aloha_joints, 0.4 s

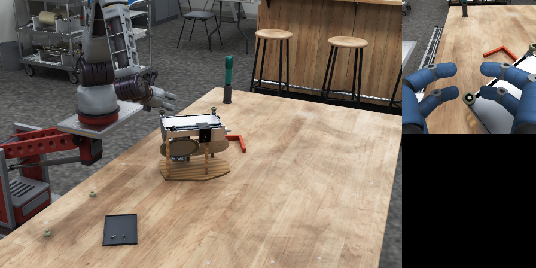R joints 40 25 128 44 81 -69, 621 -50 235, 1 88 -48, 100 0 1, 28, tips 18 -22 131, 18 22 130, -18 22 130, -18 -22 130. Torso joints 380. Base. Camera 1390 -1491 825, -36 84 -40, 91 41 2
[0.693, 0.428, 2.228, 0.762, 1.406, -1.207, 0.22, 0.018, -0.022, 0.131, 0.018, 0.022, 0.130, -0.018, 0.022, 0.130, -0.018, -0.022, 0.130, 0.380, 0.000, 0.000, 0.000]

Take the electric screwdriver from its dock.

[0.545, 0.389, 2.186, 0.784, 1.439, -1.132, 0.44, 0.018, -0.037, 0.138, 0.018, 0.037, 0.137, -0.018, 0.037, 0.137, -0.018, -0.037, 0.137, 0.380, 0.000, 0.000, 0.000]
